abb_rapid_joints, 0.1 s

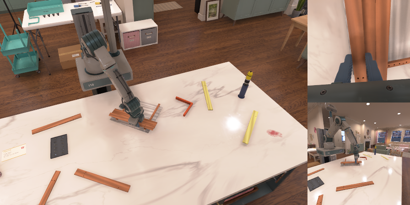R joints 1 54 19 106 -9 30 -27, 500 148 59, -17 16 -97, -70 68 23, 23. Torso joints 591. Base. Camera 1300 -45 1047, -67 24 -70, 36 93 -1
MoveAbsJ [1.3,54.0,18.7,105.5,-8.6,30.3,-27.1], vmax, fine, tool0;
g_MoveTo 23.0;
Set_torso [591.1];
Set_base [0.0,0.0,0.0];

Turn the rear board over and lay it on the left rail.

MoveAbsJ [2.6,55.6,19.7,104.7,-8.2,30.7,-28.2], vmax, fine, tool0;
g_MoveTo 18.1;
Set_base [-0.1,0.0,0.0];
